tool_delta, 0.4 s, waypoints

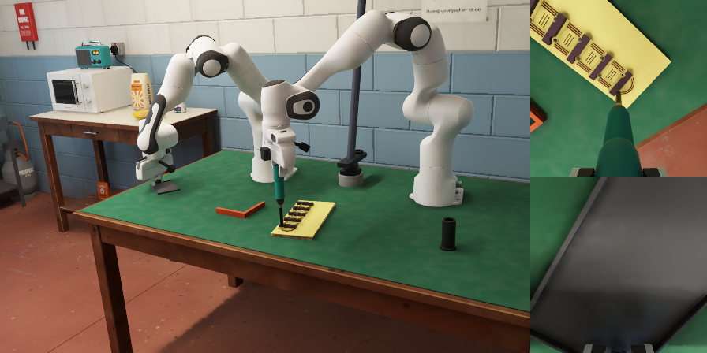R -519 708 2244, 0 100 0, -51 0 -86, 16. L 9 516 1664, -1 100 -1, 34 0 -94, 34. Camera 729, -2 30 95, 100 7 0

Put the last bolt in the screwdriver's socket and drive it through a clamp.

R500500505500500501484 L500501503500500500467
